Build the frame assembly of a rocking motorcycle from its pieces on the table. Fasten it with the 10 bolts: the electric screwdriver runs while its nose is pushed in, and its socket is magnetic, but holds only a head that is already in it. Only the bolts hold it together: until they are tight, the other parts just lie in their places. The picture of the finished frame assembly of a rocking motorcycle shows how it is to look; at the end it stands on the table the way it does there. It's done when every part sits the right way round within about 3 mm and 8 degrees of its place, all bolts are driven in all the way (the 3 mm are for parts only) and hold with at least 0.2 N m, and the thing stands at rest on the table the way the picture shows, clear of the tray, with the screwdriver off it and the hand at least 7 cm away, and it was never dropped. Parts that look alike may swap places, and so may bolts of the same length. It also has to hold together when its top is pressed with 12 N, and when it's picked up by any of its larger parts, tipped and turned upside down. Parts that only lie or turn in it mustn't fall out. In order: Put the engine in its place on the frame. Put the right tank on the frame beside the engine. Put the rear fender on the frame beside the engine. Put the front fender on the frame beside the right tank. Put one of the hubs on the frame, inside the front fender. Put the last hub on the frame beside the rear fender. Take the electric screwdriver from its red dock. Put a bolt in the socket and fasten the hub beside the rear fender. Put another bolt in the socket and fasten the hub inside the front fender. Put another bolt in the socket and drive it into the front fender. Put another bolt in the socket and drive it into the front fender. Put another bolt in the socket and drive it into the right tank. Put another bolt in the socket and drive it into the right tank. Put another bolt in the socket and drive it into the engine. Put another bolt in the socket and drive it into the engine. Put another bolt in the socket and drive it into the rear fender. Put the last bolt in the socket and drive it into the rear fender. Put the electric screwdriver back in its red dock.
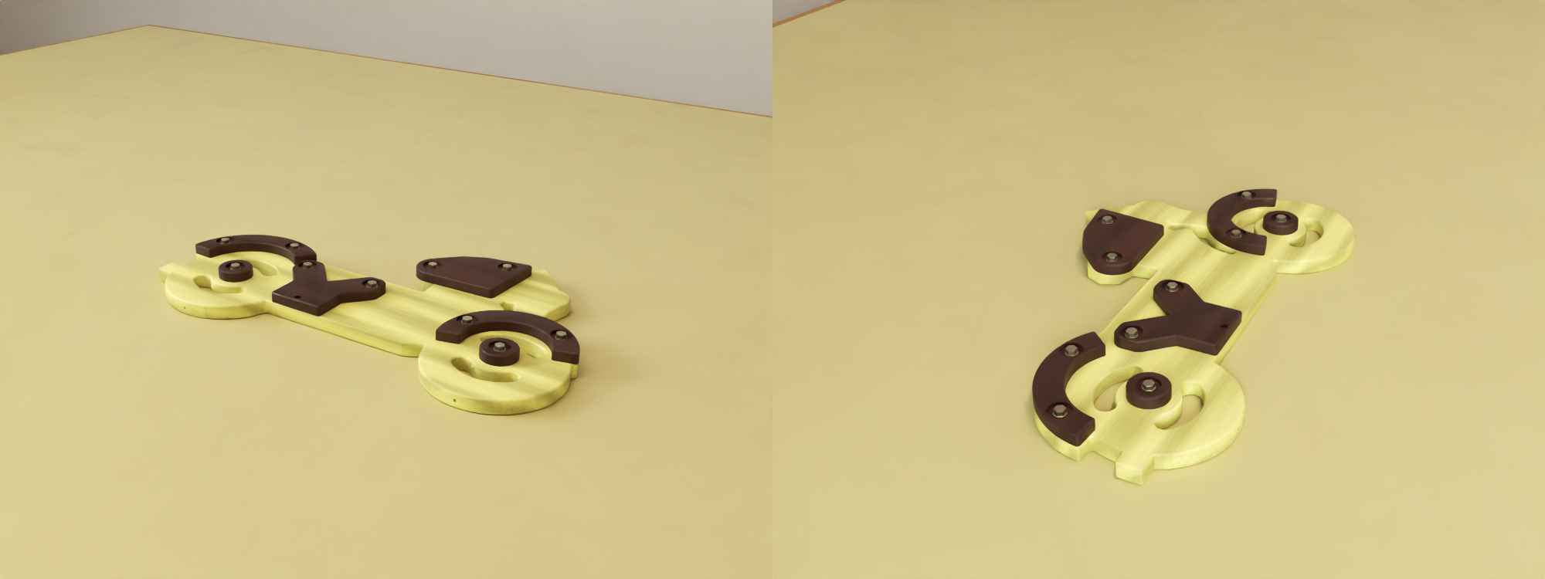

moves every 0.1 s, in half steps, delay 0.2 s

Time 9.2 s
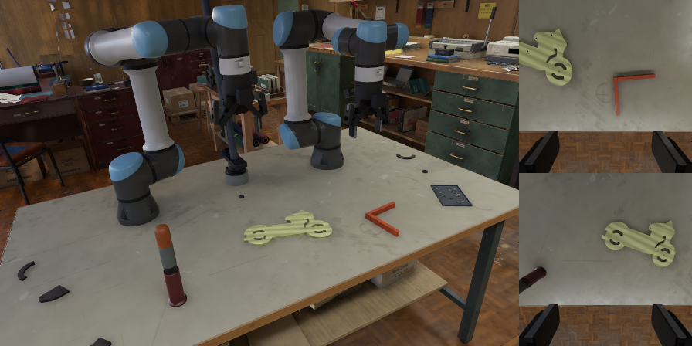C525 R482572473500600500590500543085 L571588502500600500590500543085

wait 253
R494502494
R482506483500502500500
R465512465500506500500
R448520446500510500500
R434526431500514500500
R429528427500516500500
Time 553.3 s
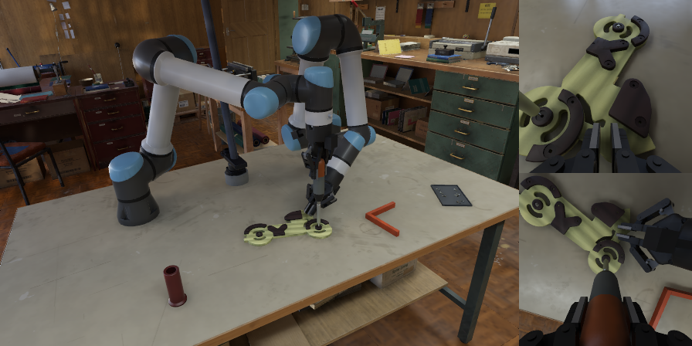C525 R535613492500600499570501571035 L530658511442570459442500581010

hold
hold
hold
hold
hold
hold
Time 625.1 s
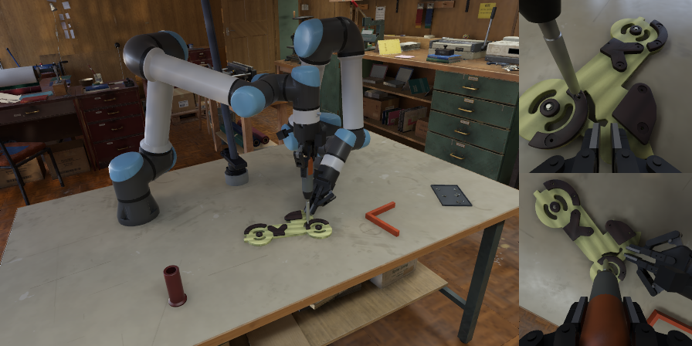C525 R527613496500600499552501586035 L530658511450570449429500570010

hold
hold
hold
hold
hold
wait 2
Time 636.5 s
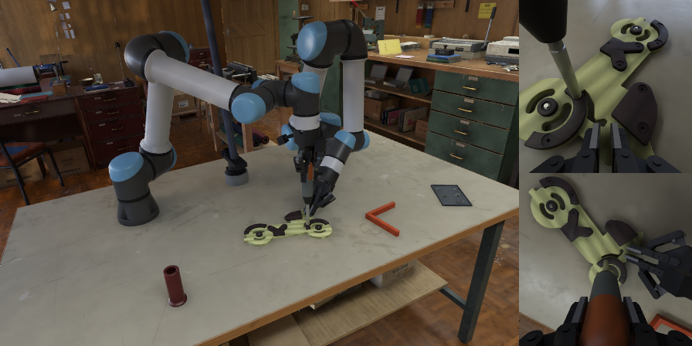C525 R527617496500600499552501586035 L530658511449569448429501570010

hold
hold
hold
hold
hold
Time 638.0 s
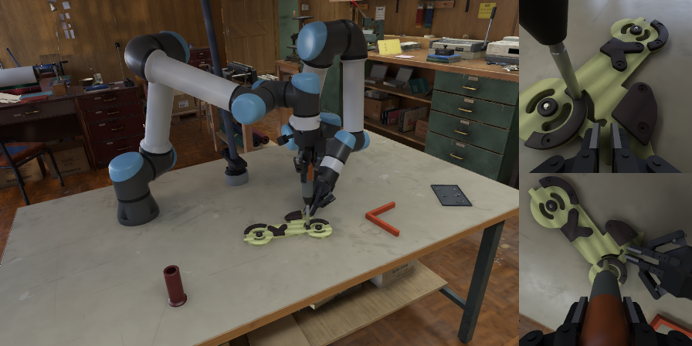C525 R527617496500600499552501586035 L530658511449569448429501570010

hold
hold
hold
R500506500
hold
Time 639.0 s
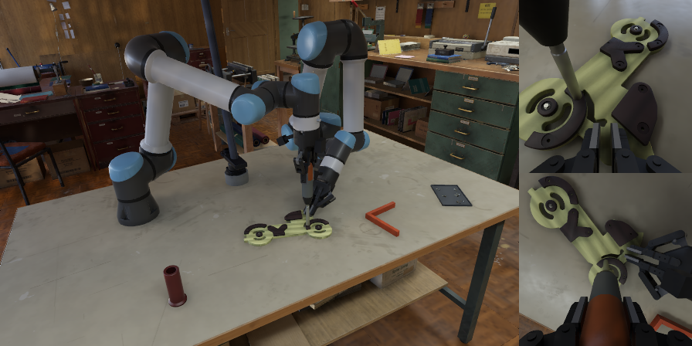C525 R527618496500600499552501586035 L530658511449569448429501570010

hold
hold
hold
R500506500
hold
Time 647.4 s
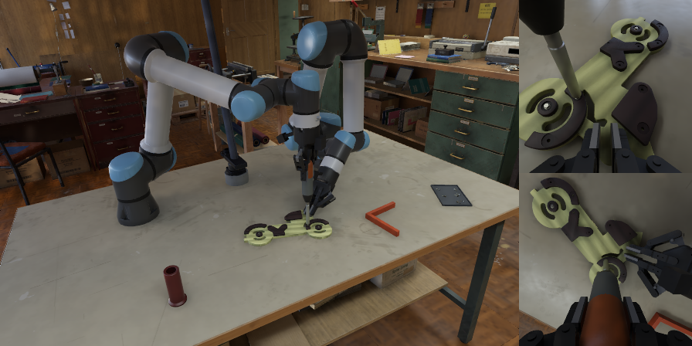C525 R527614496500600499552501586035 L530658511449569448429501570010

R549440469500482500500 L516464503508494499500
R563446462500476500500 L542444507515486501500
R564458484500474500500 L567444511521478499500
R551470531500474500500 L585460515525474500500
R534478562499478498500 L597476518527472499500
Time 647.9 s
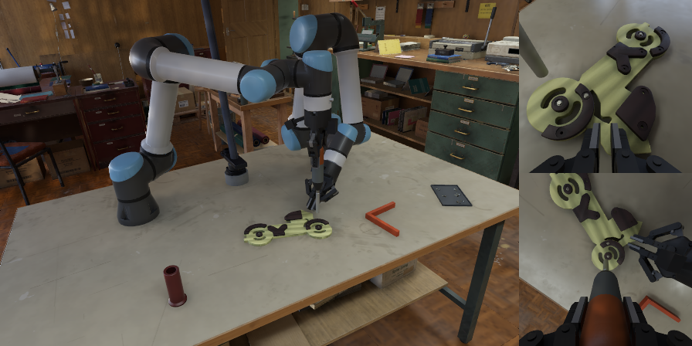C525 R536601490500600499539501592035 L534651511452571449425496566010

R514488567499482498500 L601488518531470498500
R502498556500488500500 L602494520534468499500
R500498538500494500500 L602498520534466499500
R501498521502496499500 L604502520535464499500
R499496509502498499500 L601504518535464499500
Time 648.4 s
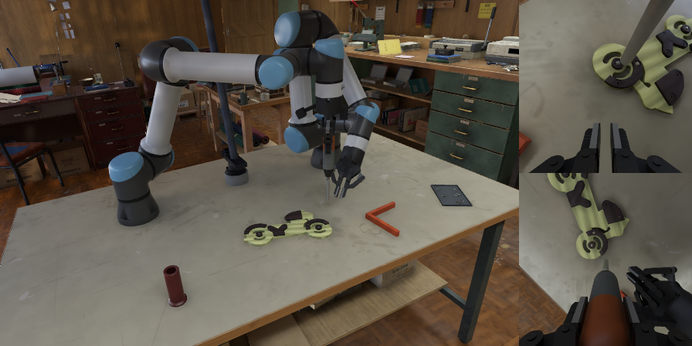C525 R544597503500600499521501598035 L562645516465584459409481538010

R499498503 L601502518535464499500
L601502518535464499500
L601500518535464499500
L602502520535464499500
L603502522535466499500
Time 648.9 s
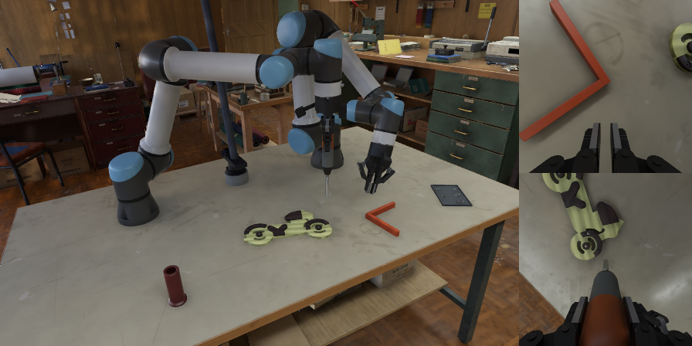C525 R544597505500600499520500598035 L589646521475594477403474499010

L600502521534466499500
L601502518534468499500
L601502518534470499500
L601502518532470500500
L601504518531472498500
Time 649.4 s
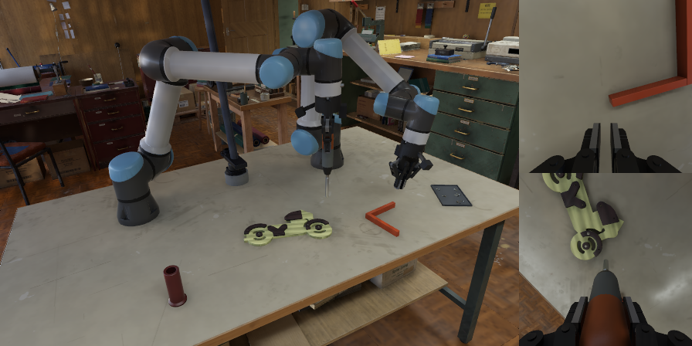C525 R544597505501600499520500598035 L616646527479598499409480462010

L601508518529474499500
L601512518527476499500
L592516517523480499500
L577524514519486500500
L554528511515490499500
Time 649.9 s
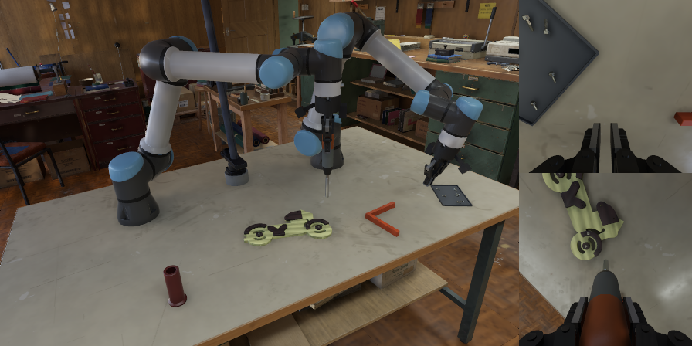C525 R544597505501600499520500598035 L640647531477596517421492439010

L532530506510492499500
L515520501
hold
hold
hold
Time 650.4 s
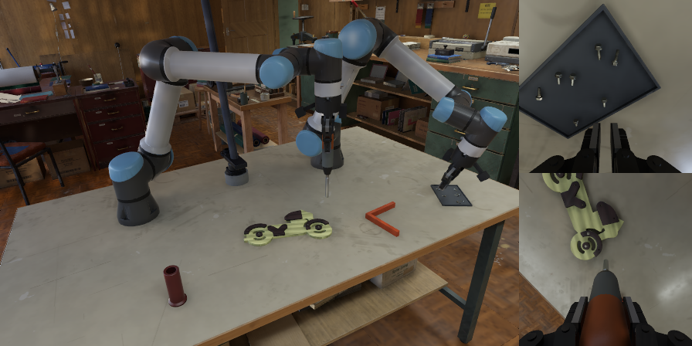C525 R544597505500600499520500598035 L653653533475593526427500432010

hold
hold
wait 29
L500504500
L500508500500498500500
L500510500
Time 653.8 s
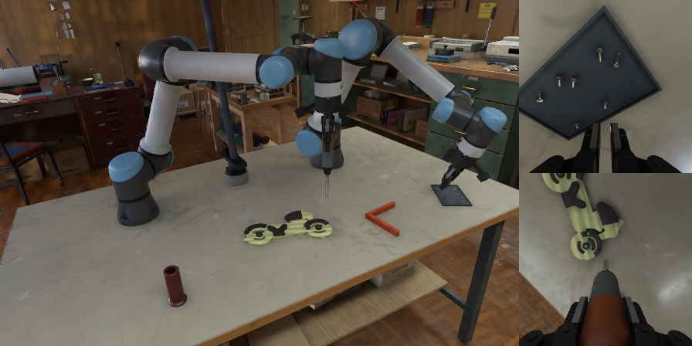C525 R544597505500600499520500598035 L653654533476593526427500432010

L500510500500498500500
L500512500500498500500
L500512500500498500500
L500512500500498500500
L500512500
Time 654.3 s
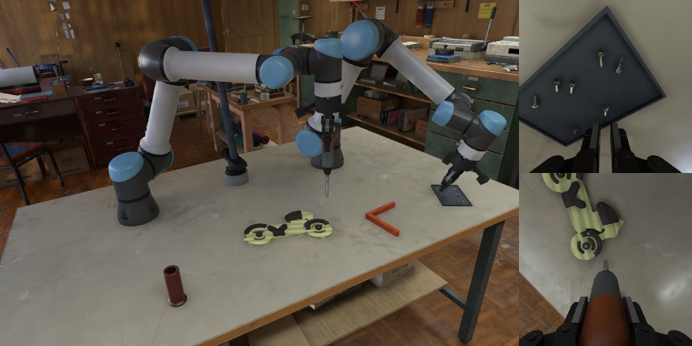C525 R544597505501600499520500598035 L653657533475593526428500431010

L500512500
L500510500
L500508500
L500506500
L500504500
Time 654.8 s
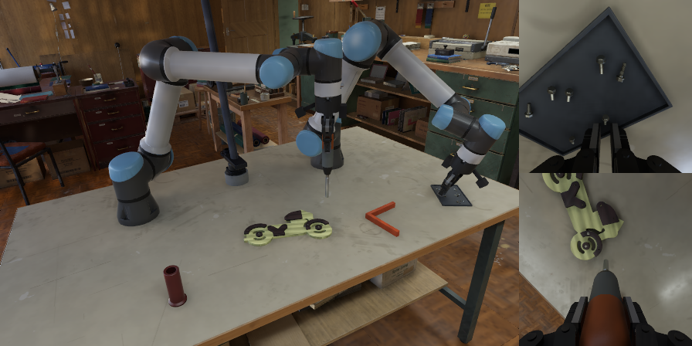C525 R544597505501600499520500598035 L653660533475593526428500430010

L500504500
L500504500
L500500500
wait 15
L500500500500500500495
L500500500500500500495
L500500500500500500495
hold
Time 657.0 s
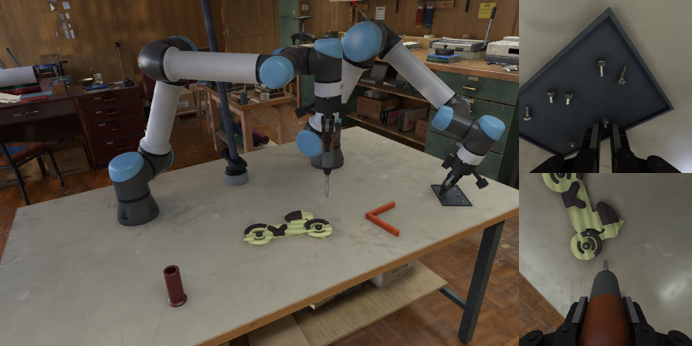C525 R544597505500600499520500598035 L653660533475593526428500430002

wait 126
L500498500
L500484500498502501500
L497466499496506501500
L478444491487518506500
L454434484477530512500
L433444476468538513500
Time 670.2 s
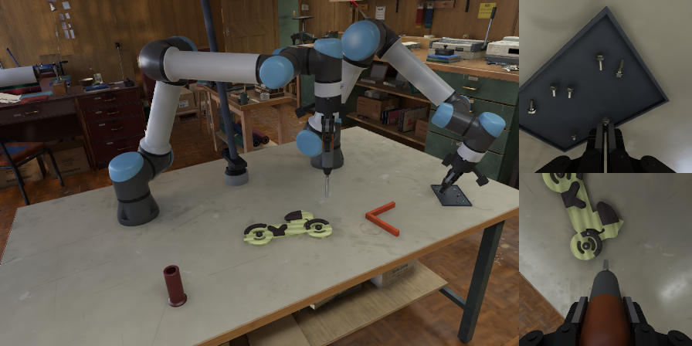C525 R544597505500600499520500598035 L653657533475594525427499432002

L416464471465544516500
L411480469462546519500
L409490468460548520500
L409498470458550520500
L407502470456552521500
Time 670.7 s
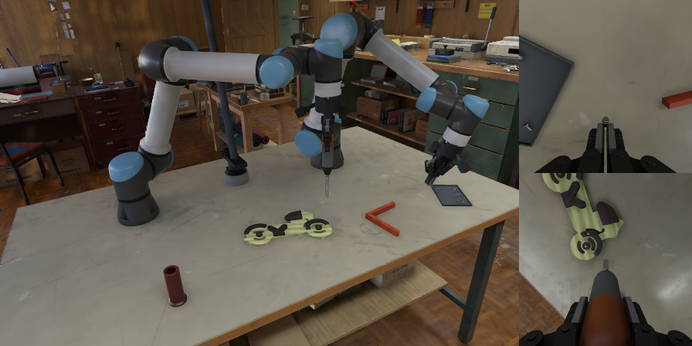C525 R544597505500600499520500598035 L632644526467594506409470470002

L413504473456552521500
L413504473456554521500
L412504471455554522500
L412504471455554522500
L413504473456554521500
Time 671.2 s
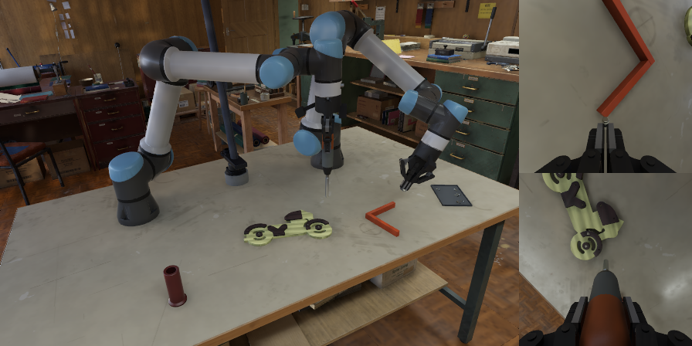C525 R544597505500600499520500598035 L610645519451587492415454524002

L411506473456554521500
L409506474456552521500
L406506473456552521500
L407504475458550520500
L408504476462548519500
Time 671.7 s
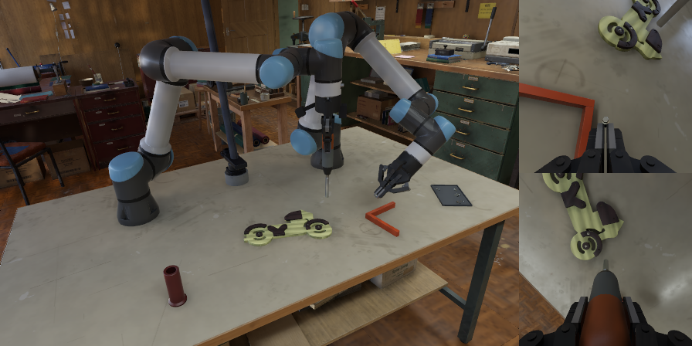C525 R544597505500600499520501598035 L584646511429570491454465582002

L403504476462546519500
L401504477464544519500
L412504483471536514500
L425504492479526512500
L449502498490514508500
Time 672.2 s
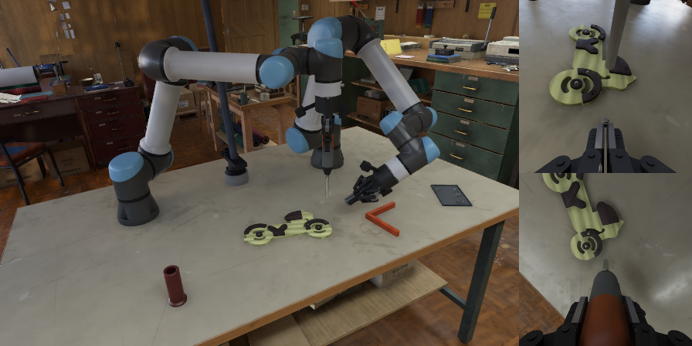C525 R544597505500600499520501598035 L558647505417556503498492600002

L471502501497504503500
L487500500
hold
hold
L500502500
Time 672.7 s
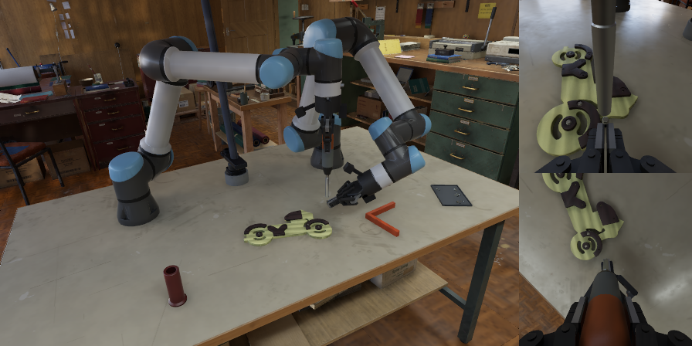C525 R544597505500600499520500598035 L548647505415553507508500600002

hold
L500500500
hold
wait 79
R500502500500504500500
R500508500500510500500
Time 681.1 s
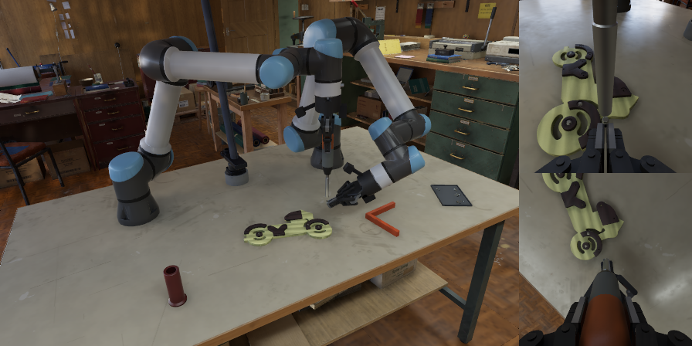C525 R544597505500600499520500598035 L548647505415553506507500600002

R500510500500514500500
R500510500500514500500
R500508500500512500500 L500498500
R500506500500514500500
R500502500500518500500
